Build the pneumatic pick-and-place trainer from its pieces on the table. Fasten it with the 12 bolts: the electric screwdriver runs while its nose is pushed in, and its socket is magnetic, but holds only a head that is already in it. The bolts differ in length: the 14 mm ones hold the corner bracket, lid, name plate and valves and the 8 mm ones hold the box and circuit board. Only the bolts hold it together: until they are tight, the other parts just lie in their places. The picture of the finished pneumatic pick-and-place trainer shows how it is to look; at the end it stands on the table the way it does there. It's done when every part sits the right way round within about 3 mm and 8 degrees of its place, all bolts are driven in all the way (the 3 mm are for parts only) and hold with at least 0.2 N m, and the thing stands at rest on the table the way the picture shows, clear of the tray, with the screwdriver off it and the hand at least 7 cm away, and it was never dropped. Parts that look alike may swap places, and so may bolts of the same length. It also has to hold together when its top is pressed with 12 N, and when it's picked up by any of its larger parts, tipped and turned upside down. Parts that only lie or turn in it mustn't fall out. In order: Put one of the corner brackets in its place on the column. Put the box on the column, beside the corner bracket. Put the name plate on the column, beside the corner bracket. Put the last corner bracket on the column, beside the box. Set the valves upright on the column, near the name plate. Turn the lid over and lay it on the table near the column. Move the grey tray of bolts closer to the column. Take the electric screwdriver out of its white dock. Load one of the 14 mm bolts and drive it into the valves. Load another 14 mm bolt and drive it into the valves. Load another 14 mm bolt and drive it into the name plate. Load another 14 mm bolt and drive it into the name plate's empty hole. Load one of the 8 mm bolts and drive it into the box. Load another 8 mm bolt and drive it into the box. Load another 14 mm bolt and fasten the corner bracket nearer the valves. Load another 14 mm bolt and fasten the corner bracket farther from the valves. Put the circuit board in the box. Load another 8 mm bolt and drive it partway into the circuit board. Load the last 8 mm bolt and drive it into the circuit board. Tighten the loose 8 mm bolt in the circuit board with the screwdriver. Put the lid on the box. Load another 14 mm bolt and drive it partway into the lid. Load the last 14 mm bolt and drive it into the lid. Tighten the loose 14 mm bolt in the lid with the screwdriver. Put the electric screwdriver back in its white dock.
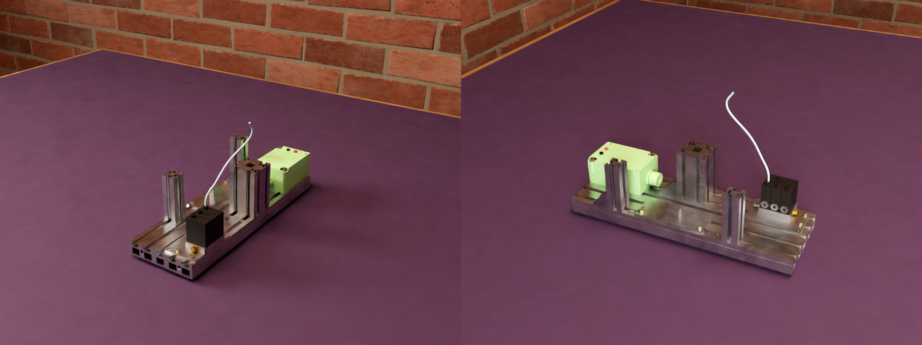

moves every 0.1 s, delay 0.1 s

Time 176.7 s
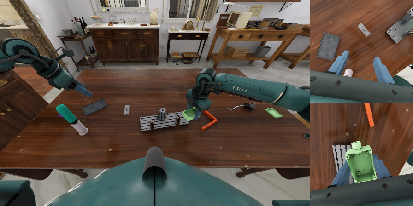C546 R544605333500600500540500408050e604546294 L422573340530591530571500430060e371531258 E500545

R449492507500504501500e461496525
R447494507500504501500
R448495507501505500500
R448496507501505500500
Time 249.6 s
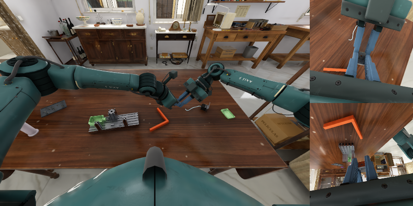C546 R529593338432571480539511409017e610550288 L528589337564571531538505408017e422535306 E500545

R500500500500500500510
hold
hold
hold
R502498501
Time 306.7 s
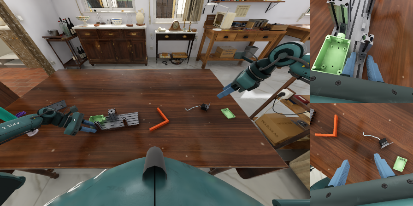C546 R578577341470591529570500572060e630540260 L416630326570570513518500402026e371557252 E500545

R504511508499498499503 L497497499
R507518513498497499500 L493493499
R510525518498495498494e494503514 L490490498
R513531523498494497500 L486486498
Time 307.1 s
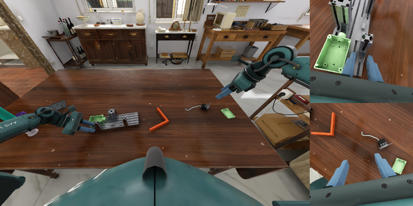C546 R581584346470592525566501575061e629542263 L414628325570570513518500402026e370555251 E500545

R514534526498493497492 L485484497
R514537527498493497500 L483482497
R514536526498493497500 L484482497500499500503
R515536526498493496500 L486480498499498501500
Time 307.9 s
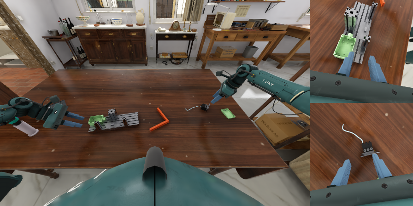C546 R592613367473595513550502587055e613552285 L406610326565574518529499404044e367546244 E500545

R502525512500498498496 L518463516495485508511
R500518507500499499500 L520462516495484508500
R499511503 L520462517495483509505
R499504501 L520462517495483509500
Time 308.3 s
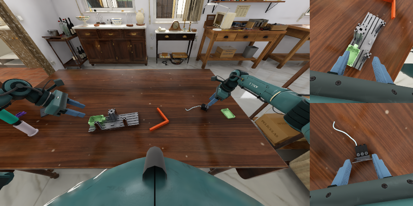C546 R592621370474596512548502588051e608555289 L412596332552582525547497412059e367544244 E500545

L519462516495484508500
L517466514496485507500
L515472511496487506500e507497524
L511480508497491504500
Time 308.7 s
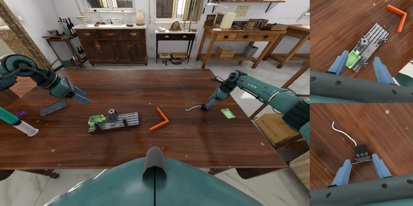C546 R592622370474596512548502588051e607555289 L421580339534589530567499426060e370544256 E500545

L506488505499495503500
L502496502
R500500500 L501499500500499500500
hold
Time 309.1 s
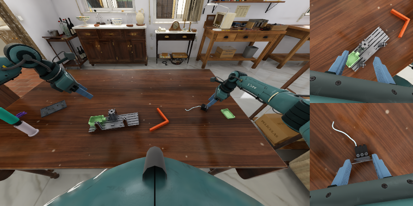C546 R592622370474596512548502588051e607556289 L422577340530590531571500430060e371544259 E500545

hold
L500500500
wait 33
R500501500500500500503
R499502501
R498505501501500500494
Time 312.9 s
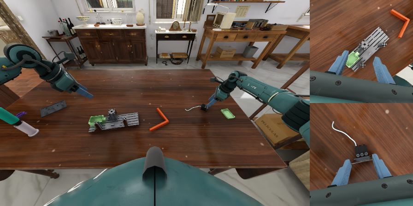C546 R592623371474596512548502588054e607556290 L422577340531590531571500430060e371544259 E500545

R497509502
R498513502501500499500
R497514503
R496515503
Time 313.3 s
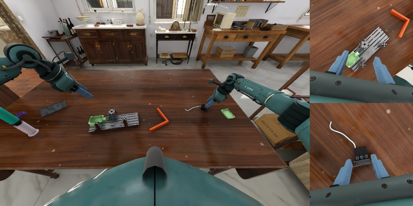C546 R591628371475596513548500588045e605558290 L422577340531590531571500430060e371544259 E500545

R496514503
R496514502
R496514502
R496514502
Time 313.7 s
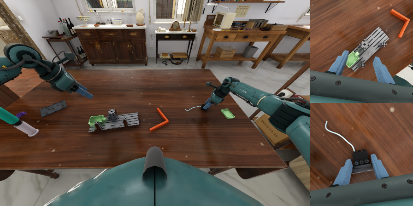C546 R589634372475596513548500588045e601561292 L422577340531590531571500430060e371544259 E500545

R497512502
R498509501
R499505501
R499503501
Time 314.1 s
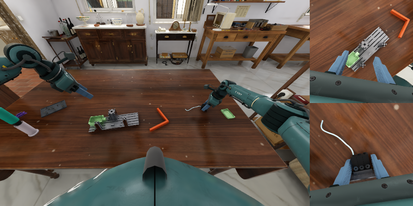C546 R588638373475596513548500588045e598563293 L422577340531590531571500430060e371544259 E500545

hold
hold
R500500500500500500460
R500500500500500500460
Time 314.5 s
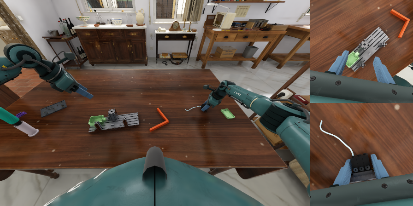C546 R588638373475596513548500588045e598563293 L422577340531590531571500430060e371544259 E500545

R500500500500500500460
R500500500500500500490
R500500500500500500490
R500500500500500500490
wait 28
R500499500 L501500500499500500503
R500496500 L503501500497499498500
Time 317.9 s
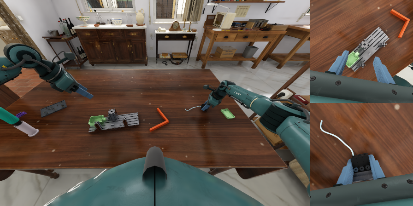C546 R588638373475596513548500588036e598563293 L422577340531590530571500430060e371544259 E500545

R500491500 L507501499494497495492
R500485500 L511501498491494491500
R498480499 L515501497488492488492
R492477497500499501500 L519501497485490485500
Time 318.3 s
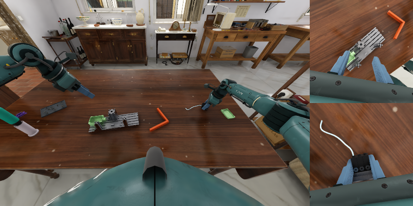C546 R588633373475596513548500588036e601560292 L426577339537590523574486435051e372545262 E500545

R484477495500498502500 L522501497482489483495
R472479492500497504500 L522501497482489483500
R462482489500495505500 L522500497482488483495
R454483486500494506500 L523500497482488482500
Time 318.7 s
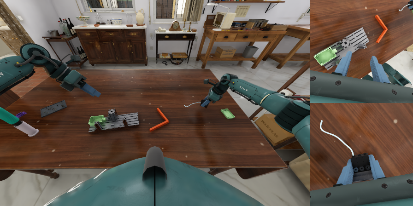C546 R579624370471595513545502589036e606557290 L435578338556583509576454454041e375548266 E500545

R451484484499494506500 L522499498482488482497
R450485484499494506500 L522500498482489483500
R450484485500493507500 L522499498482489483500
R450483485500493507500 L522500499483489483500
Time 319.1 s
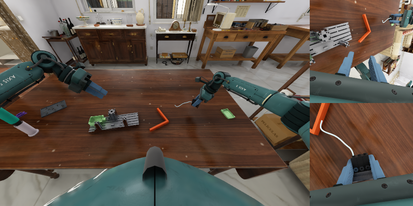C546 R559618364463592510537505593036e607557289 L444578337574567500566427483037e377552268 E500545

R451483485500493507500 L522500500485489485500
R451484485500494506500 L522503499487492488500
R450484484500494506500 L523505499491494491500
R450484483500493506500 L521507500495496494500
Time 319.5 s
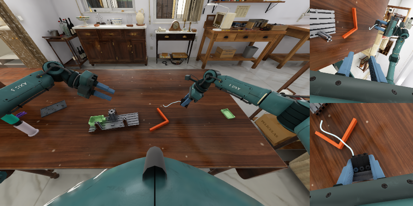C546 R538611358454588506527508596036e604557291 L454579337586551498550414508037e378556269 E500545

R451484484500493506500 L517507500498498497500
R451484485499493507500e485499511 L512506499
R451484485499494507500 L507504500
R451484485500494506500
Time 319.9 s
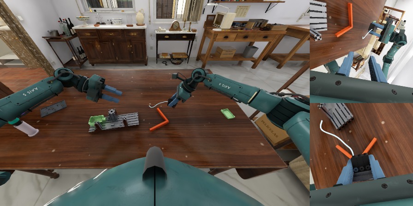C546 R520605352447584501518510598036e599557295 L460581337588547499547412512037e379558270 E500545

R451484484500494506500 L500500500
R450484484500493506500
R450484484500493506500
R451484485500494506500
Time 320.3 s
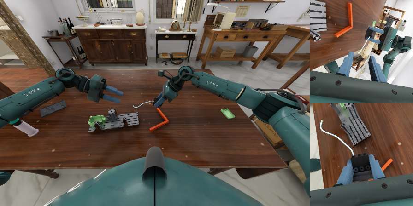C546 R499598345440580495508511599036e590557300 L460581337588547499547412512037e379558270 E500545

R453484485500494506500
R457485486500495506500
R465488489500496505500
R476491493500497503500
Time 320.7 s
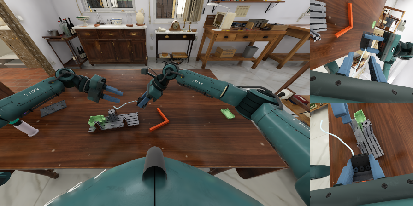C546 R477591338433574489497512599036e577558304 L460581337588547499547412512037e379558270 E500545

R486495495500498502500
R495498498
hold
hold
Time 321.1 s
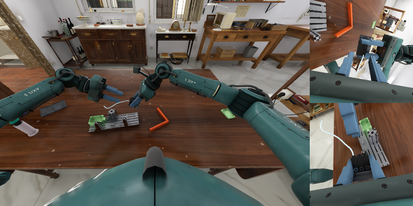C546 R472589337432572488495512599036e574558305 L460581337588547499547412512037e379558270 E500545

R500500500
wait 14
L501500500
L503502500499500500500
L506503500499500499500
L510505501499500499500
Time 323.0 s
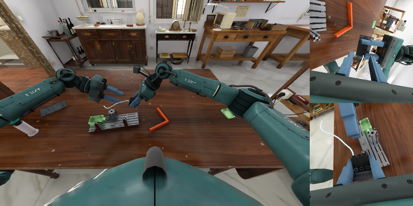C546 R472589337432572488495512599036e574558305 L461582337588547499546412513037e380559271 E500545

L514507500499500499500
L515508500
L515508499e505502505
L515508499
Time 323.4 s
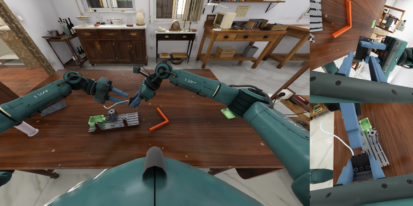C546 R472590337432572488495512599036e574558305 L467585337589546498546412514037e382561273 E500545

L515507500
L512507500
L509505500
L506504499
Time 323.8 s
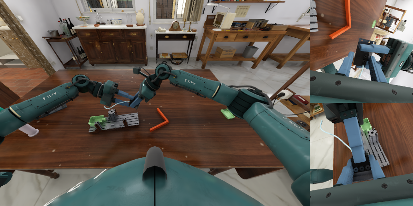C546 R472590337432572488495512599036e574558305 L473588337589546498546412514037e384563275 E500545

L504502500
hold
hold
L500499500500500500463
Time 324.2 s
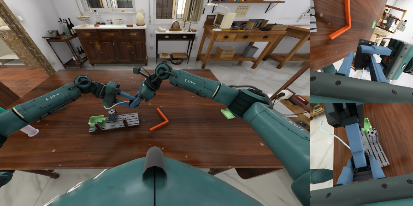C546 R472590337432572488495512599036e574558305 L474589337589546498546412514037e384563275 E500545

hold
hold
L500500500
hold
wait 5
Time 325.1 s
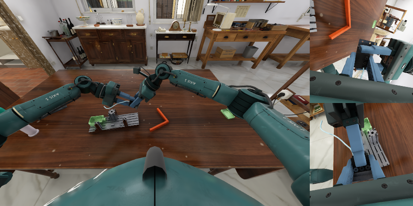C546 R472590337432572488495512599036e574558305 L474589337589546498546412514028e384563275 E500545

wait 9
R500500500501500500514
R500500500501500500510
hold
hold
R501499500
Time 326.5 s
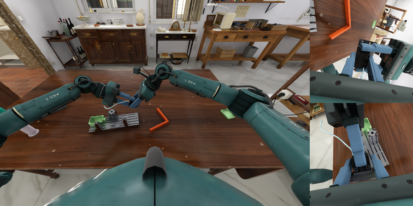C546 R472590337432572488495511599046e574558305 L474589337589546498546412514028e384563275 E500545

R503497501
R506494501
R509490501
R512486502
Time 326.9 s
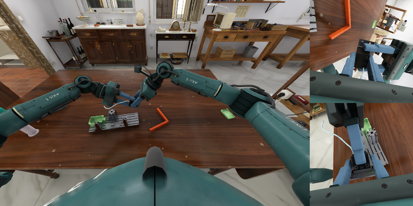C546 R474588337432572488495511599046e575558305 L474589337589546498546412514028e384563275 E500545

R515484502
R516483502
R517482503 L500500500501501500500
R517483503 L499502500502503501500
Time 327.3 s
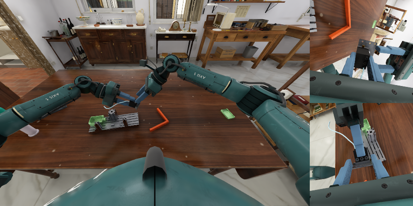C546 R481581338432572488495511599046e581554304 L474589337589546498546412513028e384563275 E500545

R520485503499501499500 L498504502504506504500
R525488502499503498505 L497506503506510507500
R533492502500506497500 L496509505509515510500
R540497502500509496500 L495511507511519511500
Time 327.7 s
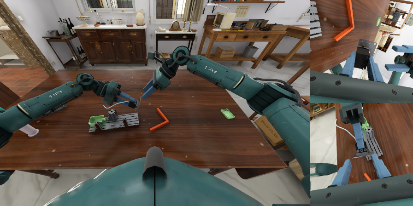C546 R492576339433574491500511599051e589551302 L472591338583554490554416498028e388562280 E500545

R545500502500511496500 L494512508513520513500
R547501502500512495500 L493511509514521513500
R548502501500512495500 L492510509513521514500
R549501501499512494504 L492511510513521514500
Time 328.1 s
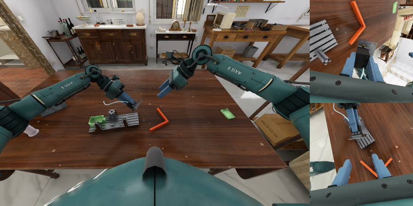C546 R508576340437578501515511598051e600549296 L470596341569569480563429469028e393560286 E500545

R548501501499512494500 L492511510513520513500
R548501501500512494504 L492511510513520513500
R548502501500512495500 L492511510513520513500
R549502501499512495500 L493512511514521514500
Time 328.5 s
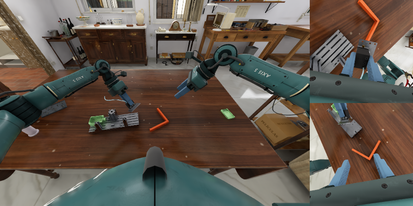C546 R531576340445583513535509593058e616546283 L466601346545587477560452435028e402555295 E500545

R550502501499512494500 L493513510514521514500
R549501500500512494500 L493515509513521513500
R549501500500512494500e518491473 L493517509513521513500
R549502500500512494505 L494519508513520513500
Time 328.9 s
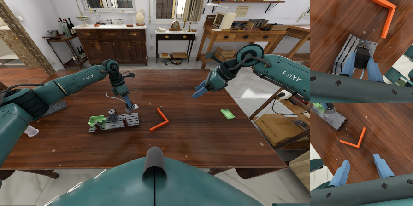C546 R552577340455587521552506585058e624544272 L463608350521597485543477412028e407553298 E500545

R550502501500513494500 L495521506513519513500
R547503501499512495500 L496524504510516510500
R542501501499510496497 L498524503508513508500
R532500500500508496500 L498523502505508505500
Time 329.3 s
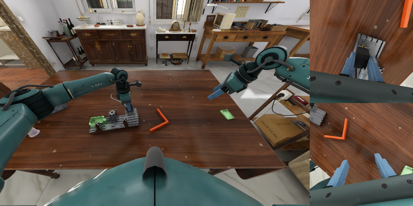C546 R572579341465590527566502575060e629543262 L462618352503600498522497403028e409555299 E500545

R522500499500506497500 L499521500503504503500
R512500500 L499516500
R505500500500501499500 L500511500
R501500500 L500506501
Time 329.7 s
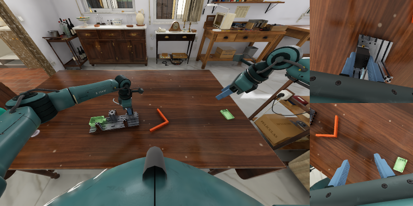C546 R578579341469591529570500572060e630542259 L461625352500600500519500402028e410557299 E500545

hold
hold
hold
R500500500
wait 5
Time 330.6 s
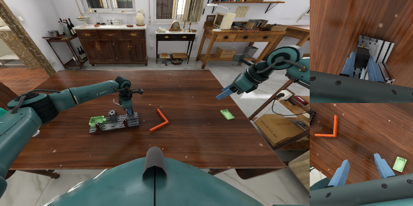C546 R578579341470591529570500572060e630542259 L461626352500600500519500402028e410558299 E500545

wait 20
L500501500
L500502500
L500504500499500500500
L500505501
L500504501
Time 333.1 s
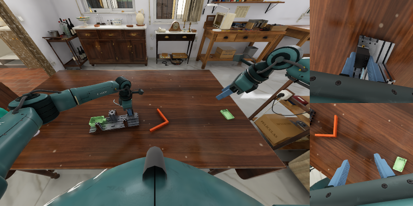C546 R578579341470591529570500572060e630542259 L461627353501600499519499402028e411559299 E500545

L500503500
L500502500
L500502500
L500501500
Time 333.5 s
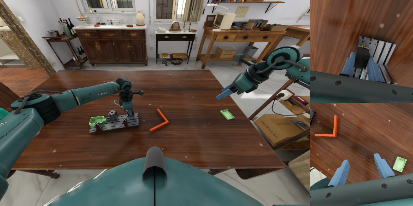C546 R578579341470591529570500572060e630542259 L461628353500600499519499402028e411559299 E500545

L500502500
L500501500500500500500
hold
hold
hold
hold
hold
hold
hold
hold
hold
hold
hold
hold
hold
hold
hold
hold
hold
hold
hold
hold
hold
hold
hold
hold
hold
hold
L500501500
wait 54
L500501500500500500514
L500501500500500500509
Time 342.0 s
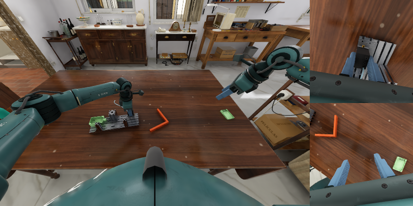C546 R578579341470591529570500572060e630542259 L461628353500600499519499402028e411559299 E500545

hold
hold
hold
L500499500
L500496500
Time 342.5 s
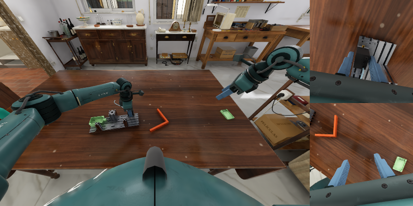C546 R578579341470591529570500572060e630542259 L461629353500600499519499402037e411559299 E500545

L500491500
L500487500
L500482500
L500478501
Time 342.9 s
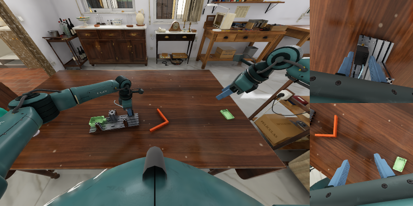C546 R578579341470591529570500572060e630542259 L461624353500600499519499402037e410557299 E500545

L501475501
L500476500500500500504
L498474499500499499500
L494472497501497498503
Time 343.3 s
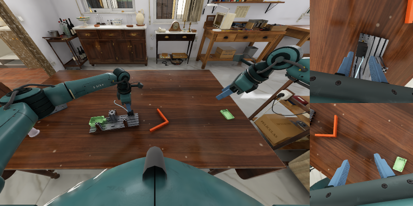C546 R578579341470591529570500572060e630542259 L461613353501600499519499402041e408553299 E500545

L487470496502495497500
L480470493502493496505
L474468491503491494500
L469467489504489493505
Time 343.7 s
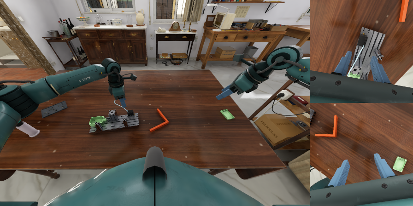C546 R578579341470591529570500572060e630542259 L454600350506600503529501404046e398548294 E500545

L467467489504489492500
L467467489503489492505
L468468490503489492500
L467469490504488492503
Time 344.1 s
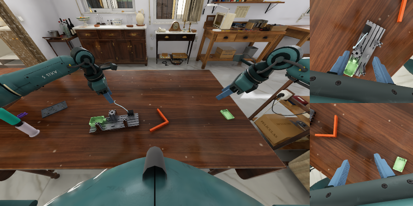C546 R578579341470591529570500572060e630542259 L440586345517598511544503410056e384544281 E500545

L466473489505486491500
L467479489505485490500
L472489491505485490500
L478497494505486491500
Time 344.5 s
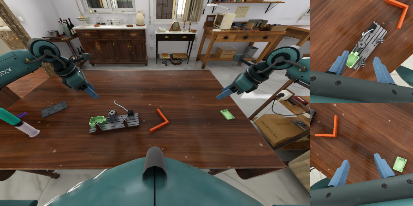C546 R578579341470591529570500572060e630542259 L426577341527594523562502422059e374542266 E500545

L486503496504490493500
L493505499502494495504
L497504500
hold
